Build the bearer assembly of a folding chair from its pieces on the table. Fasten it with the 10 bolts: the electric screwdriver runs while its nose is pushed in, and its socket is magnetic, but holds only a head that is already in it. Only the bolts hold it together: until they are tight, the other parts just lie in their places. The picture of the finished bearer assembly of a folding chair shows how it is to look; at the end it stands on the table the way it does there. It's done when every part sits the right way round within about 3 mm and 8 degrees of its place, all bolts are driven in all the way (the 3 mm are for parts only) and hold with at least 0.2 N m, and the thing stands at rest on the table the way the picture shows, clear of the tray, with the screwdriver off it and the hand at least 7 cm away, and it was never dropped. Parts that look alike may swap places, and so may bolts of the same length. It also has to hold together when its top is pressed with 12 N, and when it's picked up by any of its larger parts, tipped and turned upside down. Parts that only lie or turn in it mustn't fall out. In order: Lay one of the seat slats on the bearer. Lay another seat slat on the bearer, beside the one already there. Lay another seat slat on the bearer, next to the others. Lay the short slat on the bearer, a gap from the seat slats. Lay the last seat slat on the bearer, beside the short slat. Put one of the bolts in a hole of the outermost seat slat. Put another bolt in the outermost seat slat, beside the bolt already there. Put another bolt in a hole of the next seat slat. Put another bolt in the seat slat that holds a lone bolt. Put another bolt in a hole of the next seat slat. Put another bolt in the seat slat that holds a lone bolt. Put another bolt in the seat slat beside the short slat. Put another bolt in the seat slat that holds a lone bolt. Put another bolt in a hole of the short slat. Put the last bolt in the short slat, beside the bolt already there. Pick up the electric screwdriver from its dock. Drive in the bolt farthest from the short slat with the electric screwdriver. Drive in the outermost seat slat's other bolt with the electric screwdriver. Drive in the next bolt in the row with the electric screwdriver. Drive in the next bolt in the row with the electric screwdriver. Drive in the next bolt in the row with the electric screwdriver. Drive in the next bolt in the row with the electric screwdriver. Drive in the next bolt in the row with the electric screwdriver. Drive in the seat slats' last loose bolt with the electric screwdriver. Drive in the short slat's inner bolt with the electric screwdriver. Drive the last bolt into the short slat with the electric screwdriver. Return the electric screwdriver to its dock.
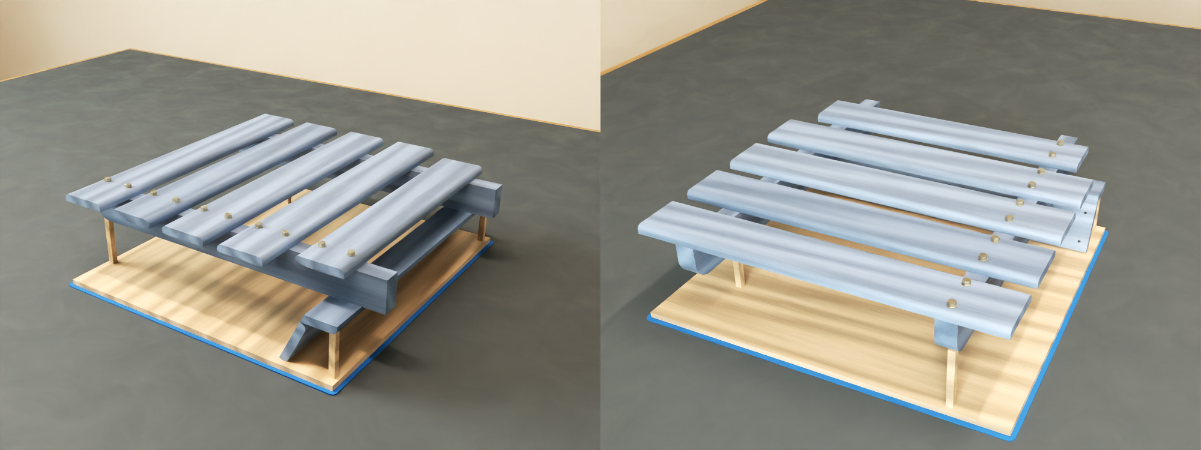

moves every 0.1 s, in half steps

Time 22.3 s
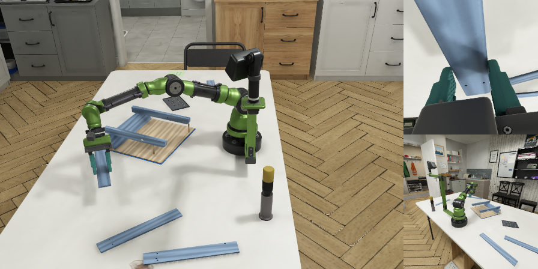C532 R401722550515590458594500533043e465662602

R532476591502444500500
R539480590502444500500
R543484589502442500500
R545486587502442500500
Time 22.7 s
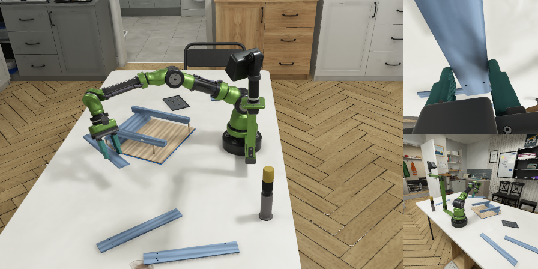C532 R408718570530590468572501569043e465656610

R549486586502442498500
R552488583502442498500
R556490580502442500500
R560490579502442500500
